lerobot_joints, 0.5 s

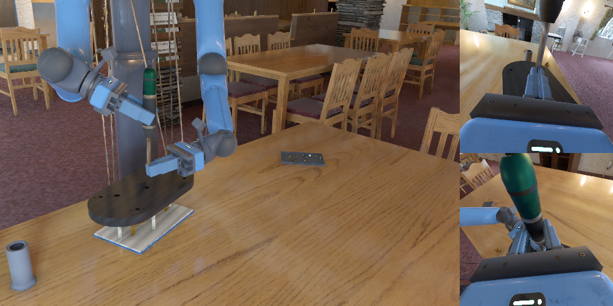R joints 13 16 99 60 -92 118, 592 -135 288, 38 80 -47, 90 -43 0, 30. L joints -17 25 45 98 -59 68, 586 -132 150, 26 -96 -7, -97 -26 1, 2. Torso joints 724. Base. Camera 1478 -372 573, -83 41 -38, 43 90 3
{"right_j1.pos": 12.9, "right_j2.pos": 16.2, "right_j3.pos": 99.4, "right_j4.pos": 59.7, "right_j5.pos": -91.9, "right_j6.pos": 118.1, "right_grip.pos": 32, "left_j1.pos": -16.8, "left_j2.pos": 24.5, "left_j3.pos": 44.6, "left_j4.pos": 97.7, "left_j5.pos": -58.9, "left_j6.pos": 68.5, "left_grip.pos": 2, "t1.pos": 724.4, "forward.pos": 0.0, "left.pos": 0.0, "turn_left.pos": 0.0}

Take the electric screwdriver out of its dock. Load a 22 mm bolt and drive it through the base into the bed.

{"right_j1.pos": 12.9, "right_j2.pos": 16.1, "right_j3.pos": 100.0, "right_j4.pos": 59.6, "right_j5.pos": -92.0, "right_j6.pos": 118.5, "right_grip.pos": 0, "left_j1.pos": -16.8, "left_j2.pos": 24.4, "left_j3.pos": 44.9, "left_j4.pos": 98.0, "left_j5.pos": -59.1, "left_j6.pos": 68.3, "left_grip.pos": 0, "t1.pos": 724.5, "forward.pos": -0.1, "left.pos": 0.1, "turn_left.pos": 0.0}
